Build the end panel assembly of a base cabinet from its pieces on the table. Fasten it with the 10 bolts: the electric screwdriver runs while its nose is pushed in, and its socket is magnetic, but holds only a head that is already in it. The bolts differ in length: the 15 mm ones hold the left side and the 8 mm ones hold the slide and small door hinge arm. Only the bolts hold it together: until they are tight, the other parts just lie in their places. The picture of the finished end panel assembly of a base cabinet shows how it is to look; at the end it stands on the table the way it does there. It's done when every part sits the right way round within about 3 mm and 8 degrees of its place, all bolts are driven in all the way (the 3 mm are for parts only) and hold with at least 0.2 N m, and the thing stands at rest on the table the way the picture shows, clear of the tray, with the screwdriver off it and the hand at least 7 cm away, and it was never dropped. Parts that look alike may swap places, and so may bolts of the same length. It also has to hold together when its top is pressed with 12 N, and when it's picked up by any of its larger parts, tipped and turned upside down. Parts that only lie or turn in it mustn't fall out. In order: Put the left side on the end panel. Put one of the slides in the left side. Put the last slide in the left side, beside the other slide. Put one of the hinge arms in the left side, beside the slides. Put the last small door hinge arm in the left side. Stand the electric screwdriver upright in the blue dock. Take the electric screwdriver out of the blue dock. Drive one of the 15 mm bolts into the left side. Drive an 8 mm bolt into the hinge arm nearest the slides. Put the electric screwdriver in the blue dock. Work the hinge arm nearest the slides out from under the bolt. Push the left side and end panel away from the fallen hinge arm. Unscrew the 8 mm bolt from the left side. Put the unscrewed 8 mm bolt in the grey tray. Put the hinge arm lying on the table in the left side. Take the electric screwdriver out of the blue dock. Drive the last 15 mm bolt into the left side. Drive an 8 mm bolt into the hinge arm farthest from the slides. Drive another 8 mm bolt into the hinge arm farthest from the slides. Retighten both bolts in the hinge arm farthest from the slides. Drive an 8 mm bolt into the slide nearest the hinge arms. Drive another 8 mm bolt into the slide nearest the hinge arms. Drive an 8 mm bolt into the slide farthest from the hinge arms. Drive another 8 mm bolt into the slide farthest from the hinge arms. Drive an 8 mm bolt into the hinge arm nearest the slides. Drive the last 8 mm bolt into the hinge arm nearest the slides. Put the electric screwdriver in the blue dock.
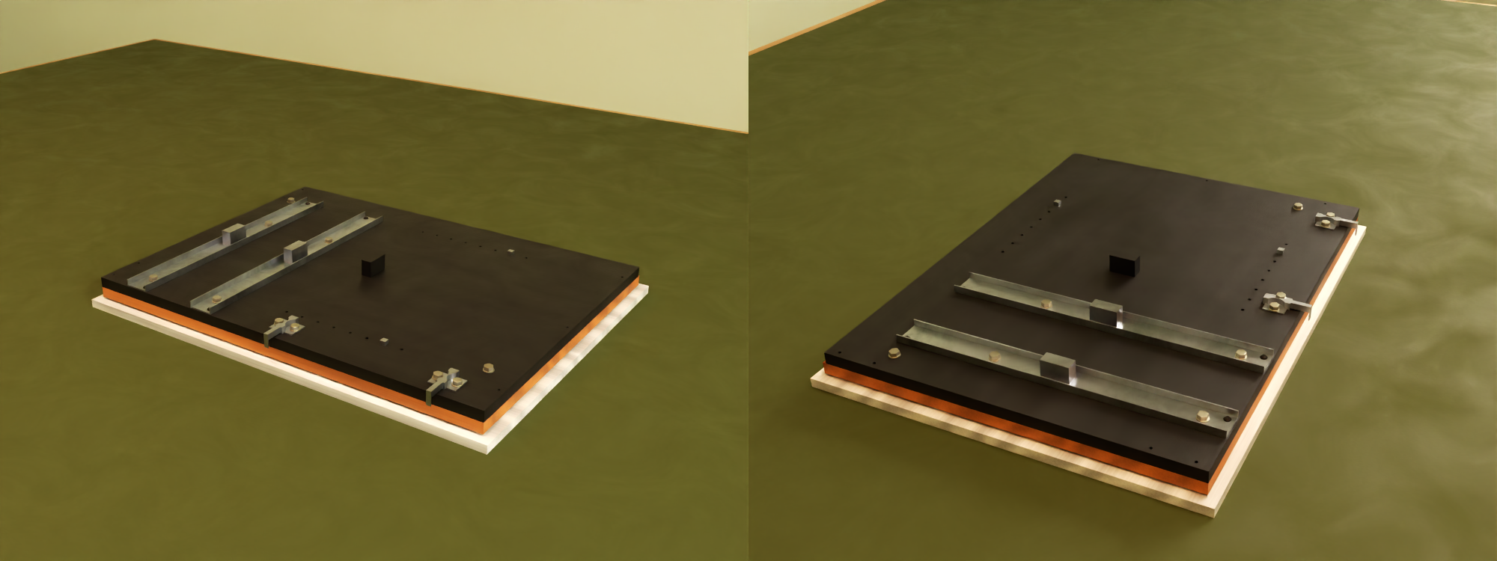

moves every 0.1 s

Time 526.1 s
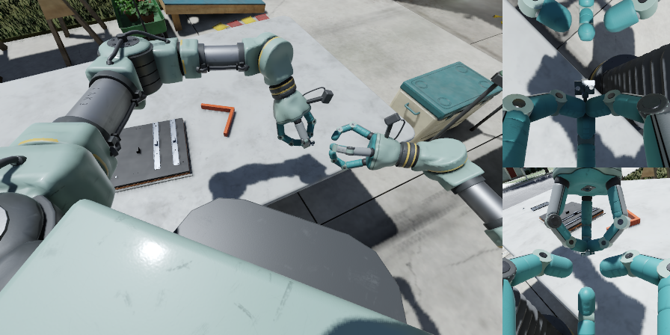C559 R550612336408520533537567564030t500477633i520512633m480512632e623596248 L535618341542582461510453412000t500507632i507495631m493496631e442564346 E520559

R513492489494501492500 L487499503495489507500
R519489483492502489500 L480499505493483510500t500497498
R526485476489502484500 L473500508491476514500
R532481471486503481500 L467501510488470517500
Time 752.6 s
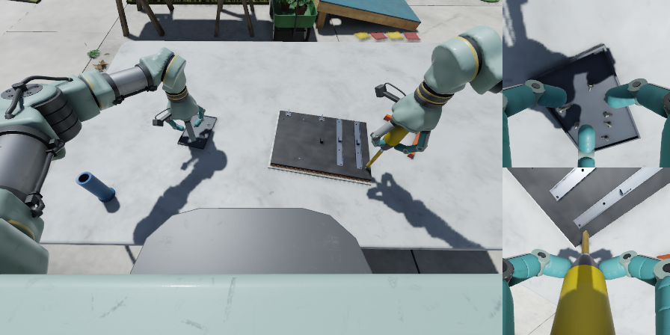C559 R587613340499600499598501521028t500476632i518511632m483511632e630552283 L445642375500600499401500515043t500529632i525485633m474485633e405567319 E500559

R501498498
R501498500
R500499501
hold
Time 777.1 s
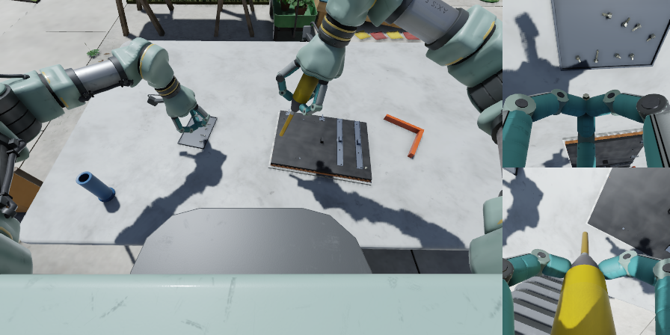C559 R522588351475597494592521467028t500476632i518511632m483511632e596551318 L456629369529596506479500598000t500507633i507496633m493496633e393562313 E500559

R435481509495515506500 L521494485525560488500
R442482508495514506500 L522494484527558488500
R451484507496512505500 L522493484530557488500
R463487505497509504500 L523494484533556489500
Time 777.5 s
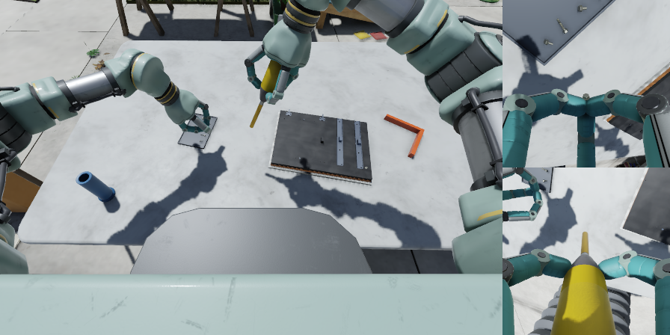C559 R506584353470595493586524455028t500476632i518511632m483511632e582551324 L462627365543590509531476592000t500507633i507496633m493496633e389565309 E500559

R475490504498506503500 L523494485535555489500
R486493502 L524494485538553490500
L524494485540551490500
L524494484543549490500
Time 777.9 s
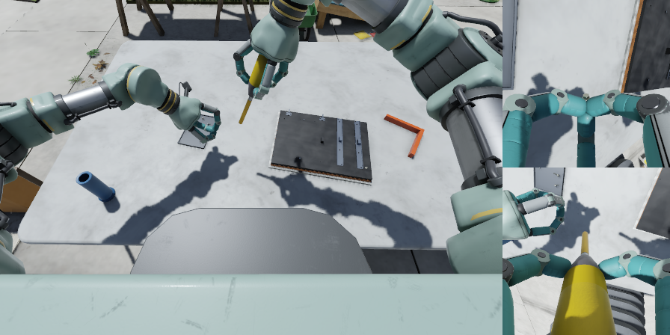C559 R499582355467594493583525450028t500476632i518511632m483511632e576550326 L470626361559580512567443547000t500507633i507496633m493496633e385570305 E500559

L523494484545547491500
L522494485547545491500
L523494485548543492500
L523493485549540492500
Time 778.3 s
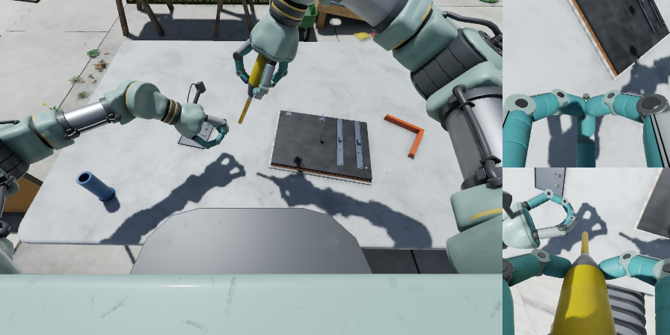C559 R499581355467594493583525450028t500476632i518511632m483511632e576550326 L477624357573567515568429482000t500507633i507496633m493496633e383576300 E500559

L523492486548536493500
L520489488543530494500
L518487491536525495500
L515485494526517496500
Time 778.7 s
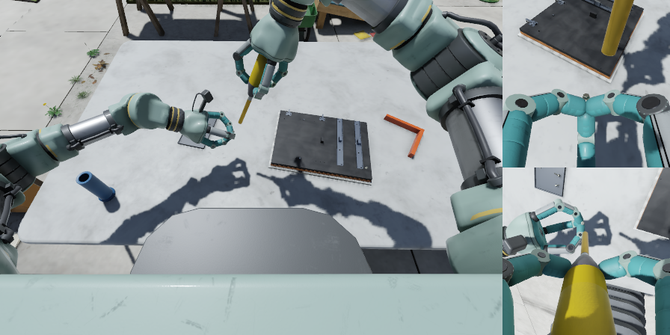C559 R499581355467594493583525450028t500476632i518511632m483511632e576550326 L484620354583553516547449428000t500507633i507496633m493496633e383581297 E500559

L513484496517511497500
Rt501520487 L510486497510506498500
Rt501520487 L507488497
L504491498i494505494
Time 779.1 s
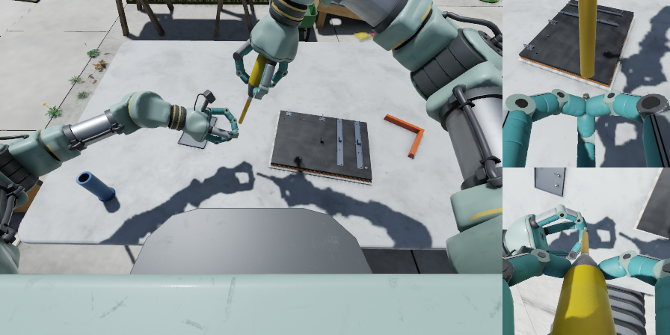C559 R499582355467594493583525450028t500476632i518511632m483511632e576550326 L487617353585550516540456419000t500507633i507496633m493496633e383582297 E500559

hold
Rt501520486i473482474
Rt501520486
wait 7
Rt501520487
Rt501520487
hold
hold
Rt501520486
Rt501520486
hold
Rt501520487
Rt501520487
hold
Rm523487481
hold
Rt501520486i474482474
hold
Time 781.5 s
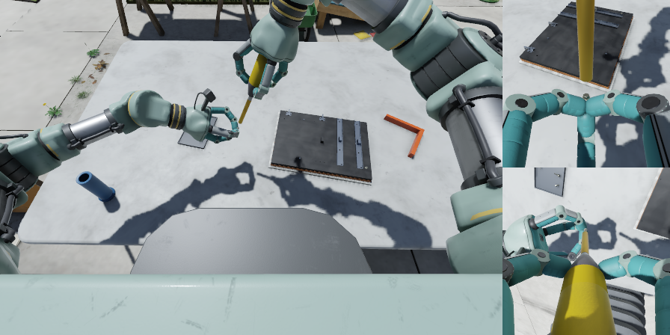C559 R499582355467594493583525450028t500476632i518511632m483511632e576550326 L487616353586549516540457419000t500507633i507496633m493496633e383582298 E500559

hold
Rt501520487
Rt501520487
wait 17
R501498498500501500500 L502497499
R501497499 L502495499
R501497499500502500500 L503492499
R501497499500502500500m522486481 L503490498500500499500
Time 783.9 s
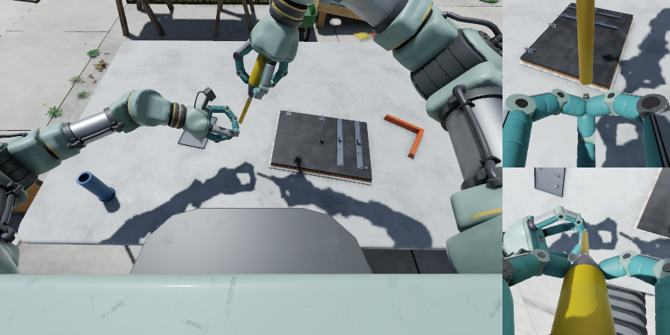C559 R499581355467594493582525449028t500476632i518511632m483511632e576550326 L487615353586549516540457419000t500507633i507496633m493496633e384582298 E500559

R501497499500502500500 L504489498
R501498498499502500500 L504488498499500499500
Rt501520486 L504489499
R501498499500500500500t501520486 L503490499
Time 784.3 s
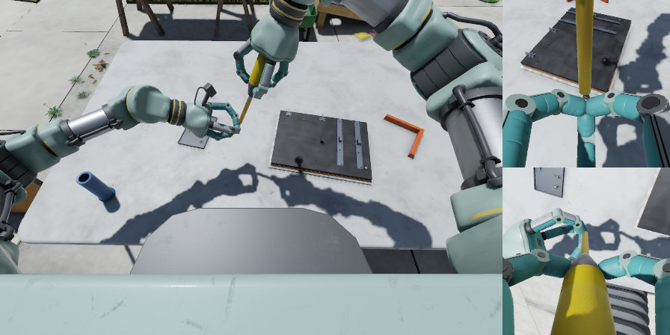C559 R499581355467594493581525447028t500476632i518511632m483511632e576550326 L488612353586549515539456419000t500507633i507496633m493496633e384581299 E500559

R501498499504489501500
R501497499509475502500t501520487 L502494499
R502497499515460503500t501520487e501494500
R502498499518450504500
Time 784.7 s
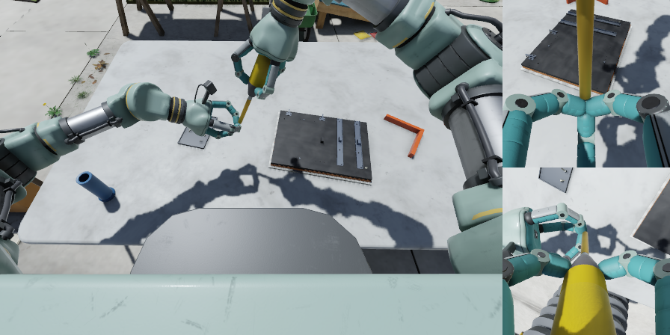C559 R499581355467594493591530472028t500476632i518511632m483511632e577549326 L488611353586549515539455420000t500507633i507496633m493496633e384580299 E500559

hold
R502499498505485501500i473482474
R501498498495516499500 L500498499
R500498498486540497500
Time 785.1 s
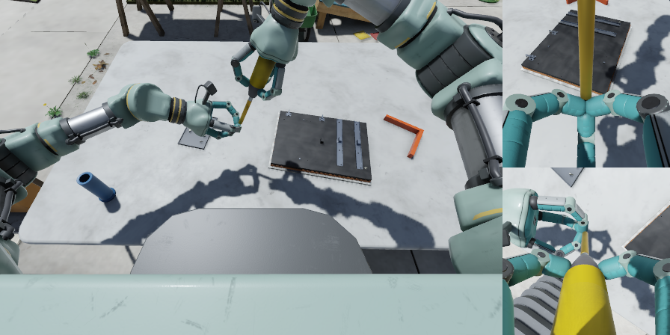C559 R499582355467594493594532487028t500476632i518511632m483511632e577549326 L489611353586549515539455420000t500507633i507496633m493496633e384580299 E500559

R499497499481556496500
R499497499478563495500e490512502
R500497499477566495500
R500498499477565495500
